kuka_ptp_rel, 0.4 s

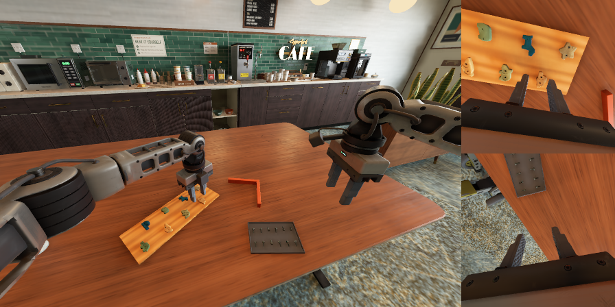R joints 92 74 -77 116 -83 103 -38, 371 -331 180, 0 0 -100, 98 -17 0, 49. L joints 83 3 -90 49 -97 85 -94, 561 22 44, 2 1 -100, 63 -77 0, 34. Torso joints 324. Base. Head -10 31. Camera 129 -17 461, 85 -15 -51, -18 -98 0

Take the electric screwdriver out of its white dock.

R: PTP_REL {A1 -0.20, A2 0.15, A3 -0.10, A4 0.03, A5 -0.14, A6 -0.27, A7 -0.15}
L: PTP_REL {A1 4.73, A2 16.23, A3 -1.18, A4 20.27, A5 0.81, A6 1.66, A7 0.66}
L: GRIP(60.4)
SET_torso({t1 1.4})
